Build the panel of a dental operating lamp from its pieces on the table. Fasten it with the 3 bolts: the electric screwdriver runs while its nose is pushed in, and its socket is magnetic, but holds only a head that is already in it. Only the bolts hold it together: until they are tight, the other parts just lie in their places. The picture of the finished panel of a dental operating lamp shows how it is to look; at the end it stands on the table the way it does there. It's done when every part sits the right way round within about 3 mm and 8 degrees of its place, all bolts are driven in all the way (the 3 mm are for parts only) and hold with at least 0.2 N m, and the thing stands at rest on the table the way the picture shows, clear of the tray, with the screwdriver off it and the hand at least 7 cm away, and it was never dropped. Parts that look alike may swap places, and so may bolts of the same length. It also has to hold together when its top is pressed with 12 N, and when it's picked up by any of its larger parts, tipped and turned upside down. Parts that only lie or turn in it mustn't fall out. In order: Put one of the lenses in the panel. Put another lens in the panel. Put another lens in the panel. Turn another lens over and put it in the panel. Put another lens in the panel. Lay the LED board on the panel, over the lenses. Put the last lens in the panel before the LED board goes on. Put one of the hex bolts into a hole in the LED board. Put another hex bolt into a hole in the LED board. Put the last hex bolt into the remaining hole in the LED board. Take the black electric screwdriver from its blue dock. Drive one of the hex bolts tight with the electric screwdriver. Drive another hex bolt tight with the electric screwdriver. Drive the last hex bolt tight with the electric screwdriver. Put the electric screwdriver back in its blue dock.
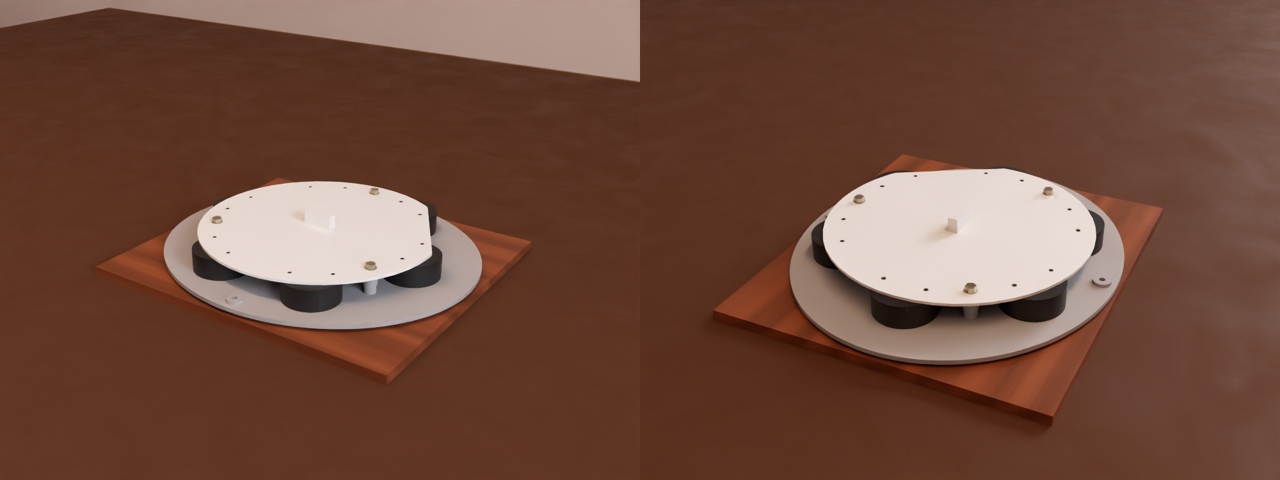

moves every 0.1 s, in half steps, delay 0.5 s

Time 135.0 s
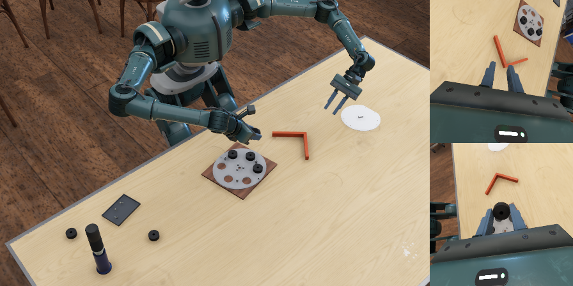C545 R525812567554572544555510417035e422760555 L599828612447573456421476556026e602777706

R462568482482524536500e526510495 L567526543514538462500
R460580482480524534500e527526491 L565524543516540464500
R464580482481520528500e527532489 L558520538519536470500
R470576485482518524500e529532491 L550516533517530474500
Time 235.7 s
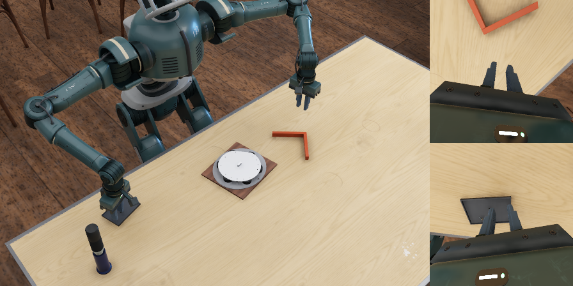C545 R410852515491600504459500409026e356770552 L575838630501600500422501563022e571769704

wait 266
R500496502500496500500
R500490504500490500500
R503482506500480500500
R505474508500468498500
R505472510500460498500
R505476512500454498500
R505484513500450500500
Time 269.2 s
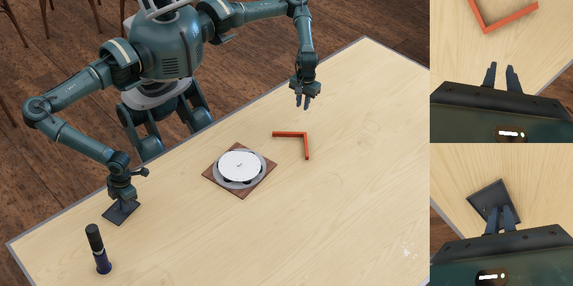C545 R413857524493600493567499426011e353772554 L575838630501600500422501563022e571770704

hold
hold
hold
hold
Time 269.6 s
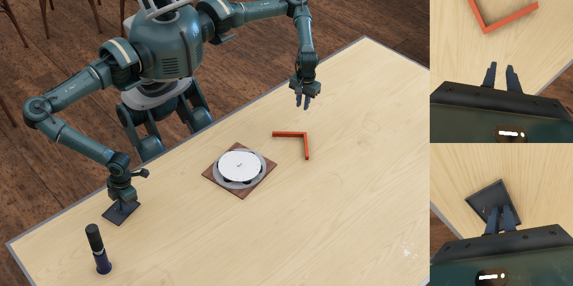C545 R413858524493600493567499426011e354772554 L575838630501600500422501563022e571770704

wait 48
R500496500
R500490500
R500474500
R500460500
R506452503
R517450508504500498500
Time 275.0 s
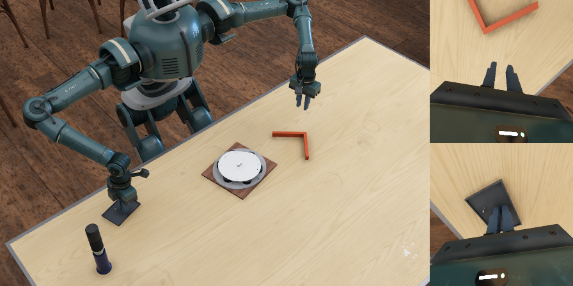C545 R413858524493600494567500426006e354772553 L575838630501600500422501563022e571770704

R538460516507500491500
R559472526513500487500
R578484536516500482500
R591492543518500478500
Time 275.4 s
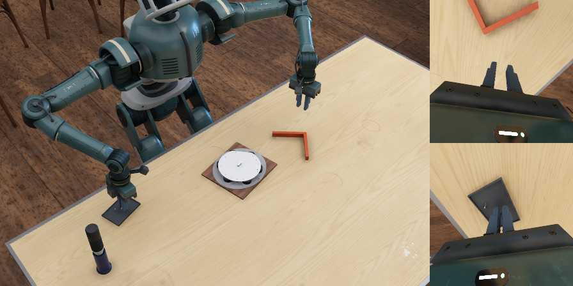C545 R413853524494600493567500426006e352772555 L575838630501600500422501563022e571770704

R597496544520502476500
R601496545522502476500e544494463
R599496544520500476500
R599496546520500476500
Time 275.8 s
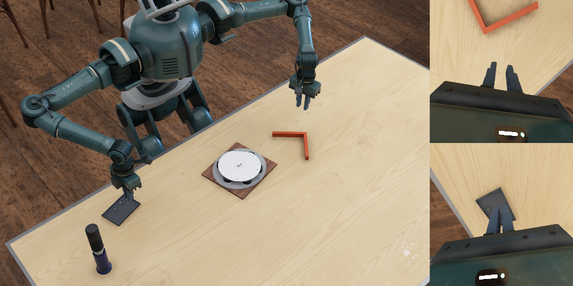C545 R421844527499600499567500426006e353771554 L575838630501600500422501563022e571770704

R597494546520500476500
R597492544520502476500e551504470
R599494544522502476500
R599494544520502476500
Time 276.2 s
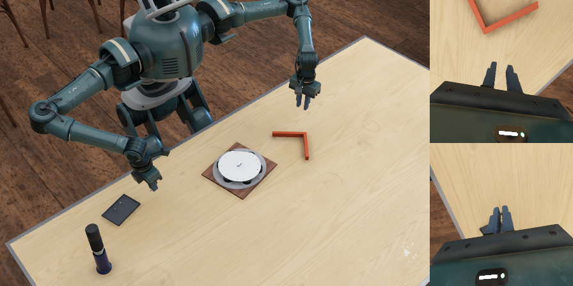C545 R442842537516598513567499425006e362771546 L575838630501600500422501563022e571769704

R599494546519500474500
R597494544519500474500
R597492544522502476500e563524483
R597490544520502476500
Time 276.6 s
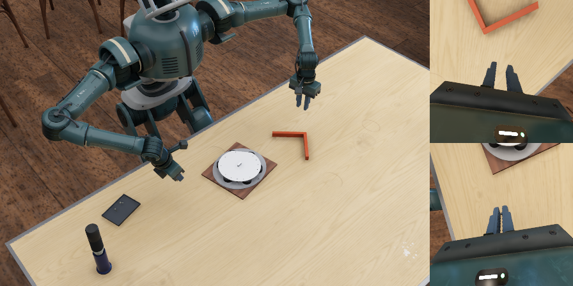C545 R463841547533591527566499425006e374771539 L575838630501600500422501563022e571770704

R597490542520500476500
R597492542520500476500
R597494540520502476500
R595492540520502476500
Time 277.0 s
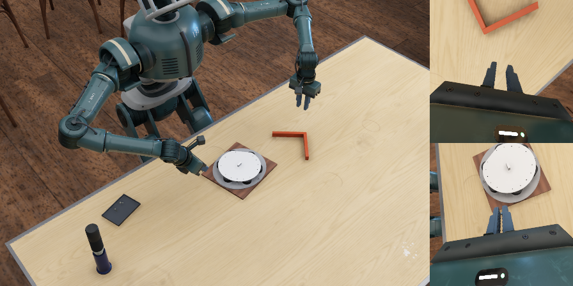C545 R485840556548578540566498425006e387776534 L575838630501600500422501563022e571770704

R586496537518502478500
R574504530514502482500
R553518523511500487500
R532532515507500491500
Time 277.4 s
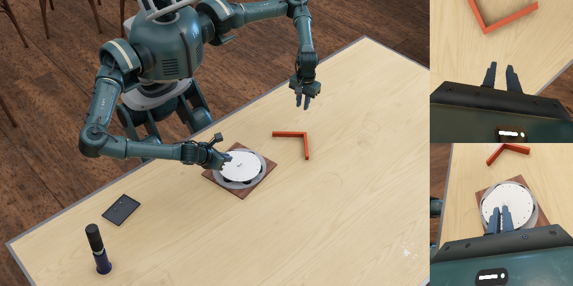C545 R506838566560561551565499424006e401784532 L575838630501600500422501563022e571771704

R515538504
R504536502
R500528500
R500520500
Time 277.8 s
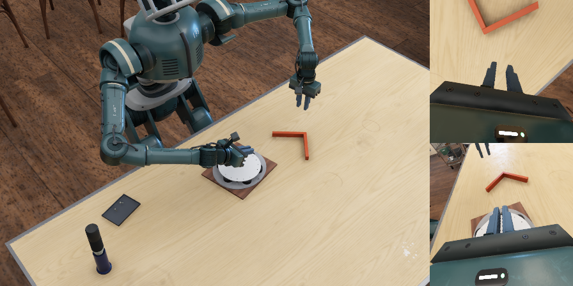C545 R525837574569544557564499423006e414797535 L575838630501600500422501563022e571771704

R500510498
hold
hold
hold
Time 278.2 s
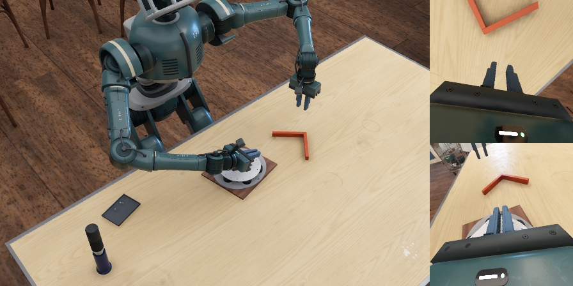C545 R529845576571539559564499424006e418805539 L575838630501600500422501563022e571771704

hold
hold
hold
hold
hold
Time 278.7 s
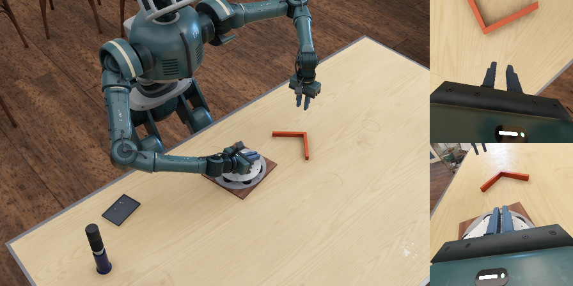C545 R529847576571540559564499423006e418807540 L575838630501600500422501563022e571771704

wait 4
R500504502
R500506502
R500508502
R500508500
R500506500
R500504500
R500504500500500498500
R500504500
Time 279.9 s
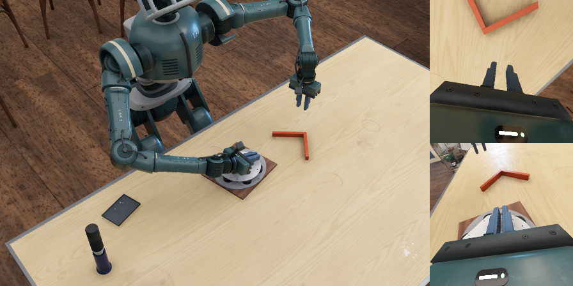C545 R529848576571540559564499423006e418807540 L575838630501600500422501563022e571771704

hold
hold
R500502500
R500504500
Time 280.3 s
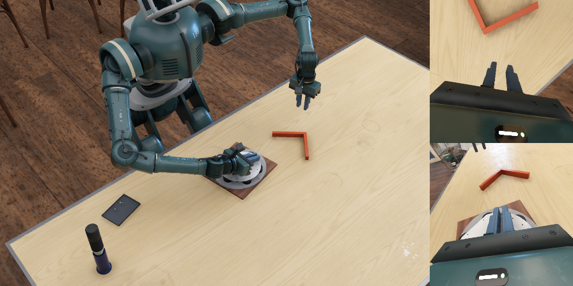C545 R529849576571539559564499423006e418808541 L575838630501600500422501563022e571771704

R500504500
R500504500
R500504500
hold
hold
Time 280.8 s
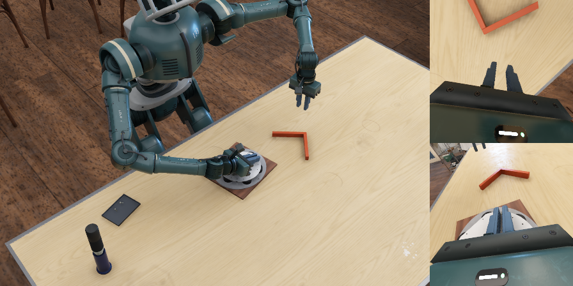C545 R529850576571539559564498423006e418809541 L575838630501600500422501563022e571771704

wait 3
Re494530523
hold
hold
R500504500500500500514
R500504500500500502508
